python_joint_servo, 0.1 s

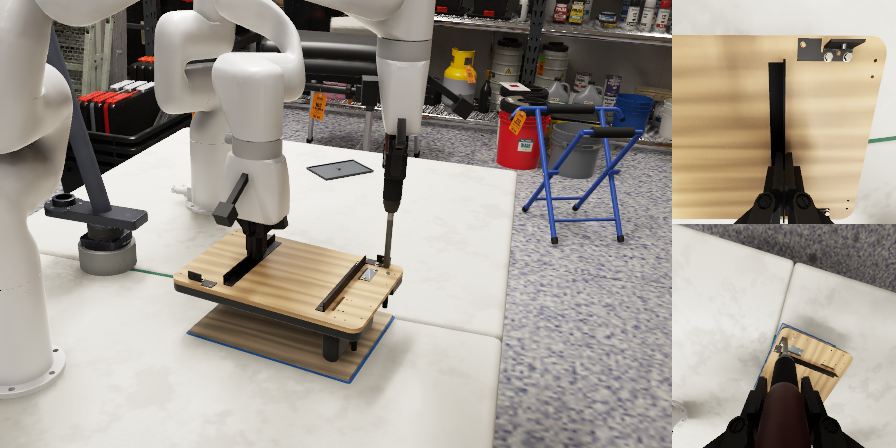R joints 10 15 27 92 -7 75 23, 515 -24 283, 1 1 -100, 26 -96 -1, 34. L joints 35 7 23 127 -4 46 -39, 311 -61 125, 0 -1 -100, -99 15 0, 1. Camera 670 -1010 610, -22 89 -40, 96 26 5
right.servo_j([0.179, 0.254, 0.475, 1.598, -0.115, 1.305, 0.402])
right.gripper.move(0.034)
left.servo_j([0.607, 0.127, 0.397, 2.220, -0.062, 0.799, -0.672])
left.gripper.move(0.001)

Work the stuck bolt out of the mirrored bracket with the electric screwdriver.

right.servo_j([0.161, 0.243, 0.474, 1.623, -0.084, 1.278, 0.381])
right.gripper.move(0.000)
left.servo_j([0.609, 0.129, 0.396, 2.218, -0.065, 0.800, -0.663])
left.gripper.move(0.000)
